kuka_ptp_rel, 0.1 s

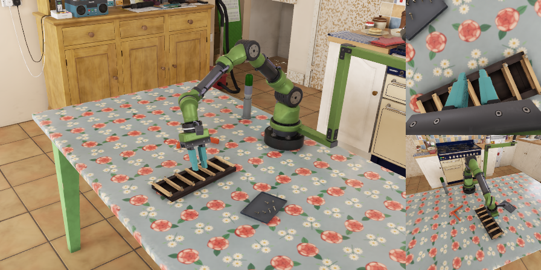R joints 5 42 11 79 -3 68 73, 510 95 88, 2 36 -93, 99 -12 -3, 24. Camera 1245 1129 814, -53 -73 -43, -82 58 2

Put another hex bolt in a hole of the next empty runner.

PTP_REL {A1 -3.91, A2 -0.27, A3 -0.90, A4 -0.12, A5 -1.37, A6 0.12, A7 3.86}
GRIP(29.3)
